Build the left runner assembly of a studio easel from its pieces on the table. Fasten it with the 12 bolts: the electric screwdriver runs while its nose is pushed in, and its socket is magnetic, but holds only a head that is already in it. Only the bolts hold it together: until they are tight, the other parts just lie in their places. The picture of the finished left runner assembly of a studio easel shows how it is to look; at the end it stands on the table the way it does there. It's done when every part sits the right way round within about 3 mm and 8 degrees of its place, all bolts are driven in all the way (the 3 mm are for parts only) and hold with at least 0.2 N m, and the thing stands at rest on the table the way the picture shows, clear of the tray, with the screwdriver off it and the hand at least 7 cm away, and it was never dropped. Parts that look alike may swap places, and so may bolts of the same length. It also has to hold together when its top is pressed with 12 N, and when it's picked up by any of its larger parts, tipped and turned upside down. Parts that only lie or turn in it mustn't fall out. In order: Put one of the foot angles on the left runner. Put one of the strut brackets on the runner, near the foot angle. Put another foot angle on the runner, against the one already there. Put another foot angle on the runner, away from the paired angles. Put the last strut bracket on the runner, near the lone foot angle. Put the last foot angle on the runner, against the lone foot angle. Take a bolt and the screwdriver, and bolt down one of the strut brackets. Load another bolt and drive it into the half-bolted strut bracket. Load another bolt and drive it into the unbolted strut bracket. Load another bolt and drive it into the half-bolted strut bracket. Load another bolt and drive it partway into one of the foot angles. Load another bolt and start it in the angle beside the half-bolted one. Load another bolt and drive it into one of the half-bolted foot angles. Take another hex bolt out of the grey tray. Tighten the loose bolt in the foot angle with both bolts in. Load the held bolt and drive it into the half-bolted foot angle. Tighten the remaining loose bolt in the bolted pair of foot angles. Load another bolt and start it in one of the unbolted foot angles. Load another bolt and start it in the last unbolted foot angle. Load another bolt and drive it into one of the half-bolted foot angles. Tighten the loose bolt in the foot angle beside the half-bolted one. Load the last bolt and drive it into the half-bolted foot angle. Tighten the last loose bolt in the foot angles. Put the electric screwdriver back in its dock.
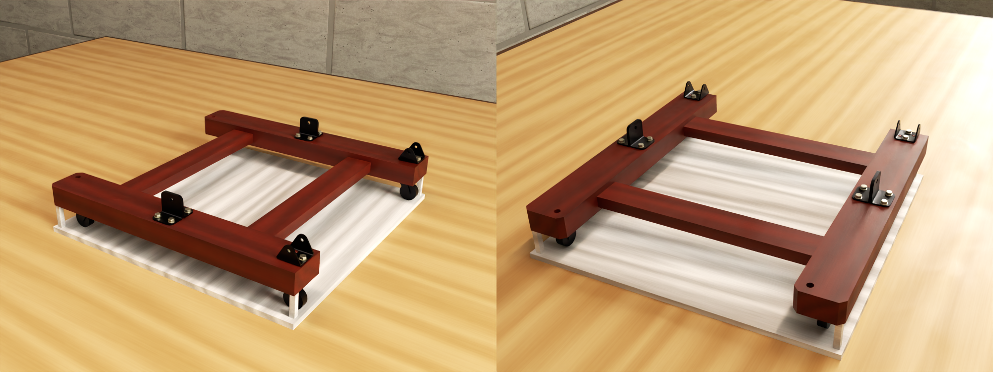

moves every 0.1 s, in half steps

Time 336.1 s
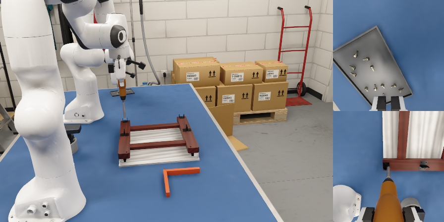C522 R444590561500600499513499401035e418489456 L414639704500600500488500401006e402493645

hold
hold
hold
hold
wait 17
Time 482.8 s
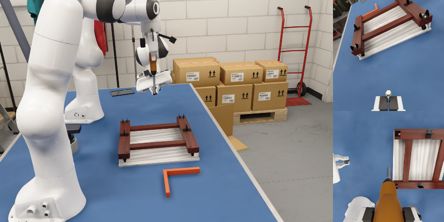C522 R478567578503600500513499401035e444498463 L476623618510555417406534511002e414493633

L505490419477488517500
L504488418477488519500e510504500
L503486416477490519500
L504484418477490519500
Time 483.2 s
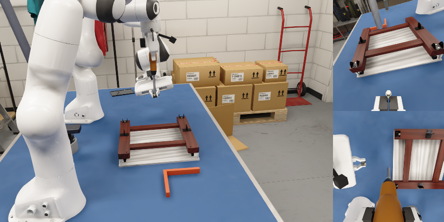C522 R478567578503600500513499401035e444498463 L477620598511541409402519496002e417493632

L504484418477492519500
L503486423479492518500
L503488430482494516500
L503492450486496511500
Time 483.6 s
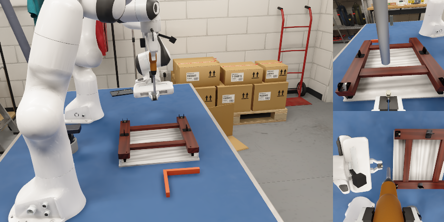C522 R478567578503600500513499401035e444498463 L478617582512528405401504489002e420494631

L502494469490496507500
L500496487
hold
hold
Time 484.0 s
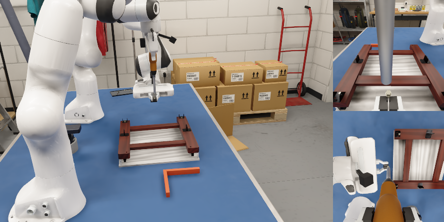C522 R478567578503600500513499401035e444498463 L478616578513525404401500487002e421495631

hold
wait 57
R498502501
R498506501
R496512501502500499500
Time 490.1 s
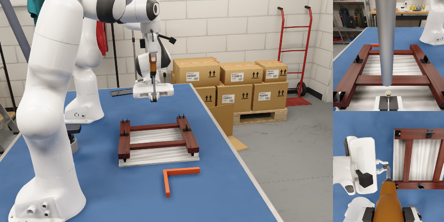C522 R478568578503600500513499401035e444498463 L478616578512525404401500487002e421495631

R496514501
R497514500
R499510498
R500506500
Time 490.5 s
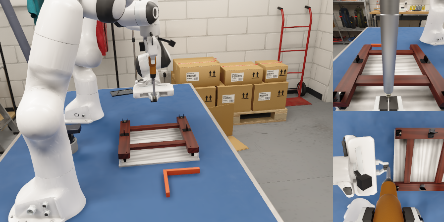C522 R478571578503600500513500401035e444498463 L478616578513525404401500487002e421495631

R498504501
hold
R500502500
R500502500
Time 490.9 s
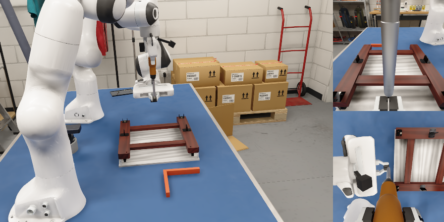C522 R478572578503600501513500401035e444498464 L478616578513525404401500487002e421495631

R499506498
R499506498
R500506500
R500508500
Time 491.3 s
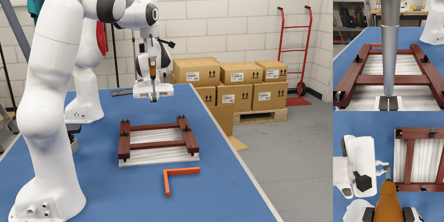C522 R477573578503600500513500401035e444498464 L478616578513525404401500487002e421495631

R500510500 L500498497
R502510499 L500498497494500499500
R502510499 L502498496483500497500
R500510500 L502496496472500496500
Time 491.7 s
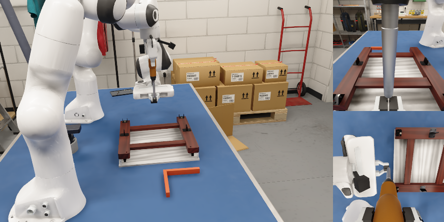C522 R478574578504600500513500401035e444498464 L478617577513518402401501487001e423497634

R500508500 L500496497468500497500
L500496497470500497500
R501508502 L500498497482500499500
R501506502
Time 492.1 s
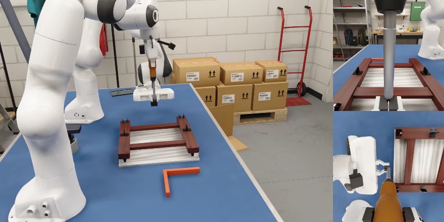C522 R478574578503600500513500401035e444498464 L478616577513501401401500487002e430504644

R500502500
hold
R500502500
hold
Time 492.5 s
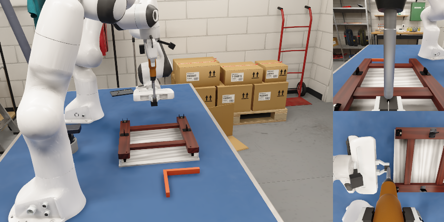C522 R477574578504600500513500401035e444498464 L478616577513501401401500487001e430505644

hold
hold
hold
hold
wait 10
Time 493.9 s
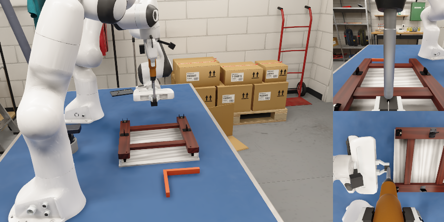C522 R478574578503600500513500401035e444498464 L478616577513501401401500487001e430505644

hold
hold
hold
hold
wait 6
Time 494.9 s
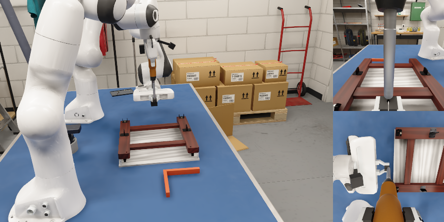C522 R477574578504600500513500401035e444498464 L478616577513501401401500487001e430505644

L500498500499500498514
L500498500499500498511
hold
hold
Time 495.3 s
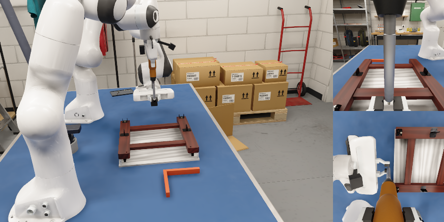C522 R478574578503600500513500401035e445498464 L478616577512500401401501488012e430505644

hold
R500494500
R501488502
R504484502 L499500506
R507484500 L501502514502500499500
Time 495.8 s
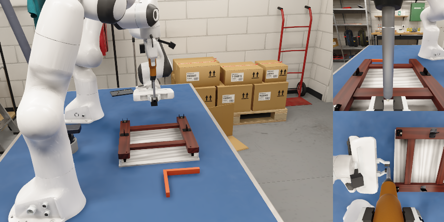C522 R478573578503600501513500401035e444498464 L478616577512500401401501488012e430505645

R522488496 L501502534508500494500
R541492492 L500504557515500487497
R560504490 L499506580522502476507
R570516490e538520501 L502510593529504469500
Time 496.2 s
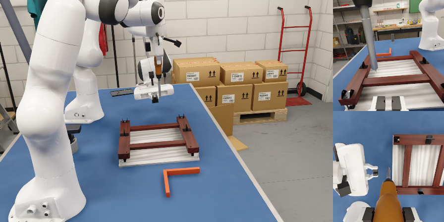C522 R486571577503600500513500401035e447499464 L478617588513509401401512488008e426502644

R576528489 L504512599534508465500
R580534488 L503514602537510463500
R573538491500500500500 L503516605537512463500
R561540492 L503516605538514464500
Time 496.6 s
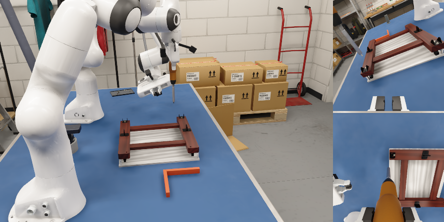C522 R502579574503600500513500401035e456505465 L479620610512530405408540501009e419498642

R544538495500500500500 L503518605538516464500
R526536498 L504516604538520464500e482496509
R513534498 L499516603538522467500
R504530499 L494514604536522468500
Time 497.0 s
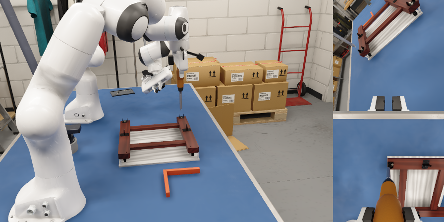C522 R509586573502600500513500401035e460509466 L479623630511549414422557523009e415497644

R500524500 L484514599536524468500
R497516500 L470514597536526471500
L458514591537530473500
R499500498 L449516590537532475500
